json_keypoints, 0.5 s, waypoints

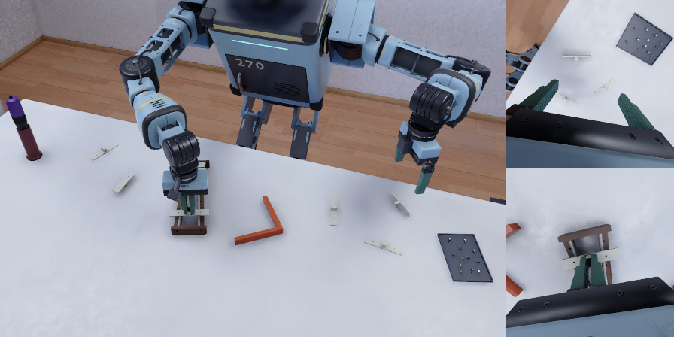R 613 -48 49, 0 0 -100, 37 -93 0, 7. L 430 480 182, 0 -1 -100, 87 50 -1, 110. Base. Camera 1373 397 965, -70 -25 -67, -33 94 0
{"right": {"points": [612.1, -48.5, 168.8, 607.6, -35.9, 48.8, 617.6, -61.0, 48.8]}, "left": {"points": [430.5, 480.7, 302.1, 486.5, 512.5, 181.8, 373.8, 447.6, 182.5]}, "base": [0.0, 0.0, 0.000]}

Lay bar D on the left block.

{"right": {"points": [613.6, -48.9, 164.1, 609.2, -38.9, 44.2, 616.6, -57.5, 44.1]}, "base": [0.0, -0.3, 0.000]}
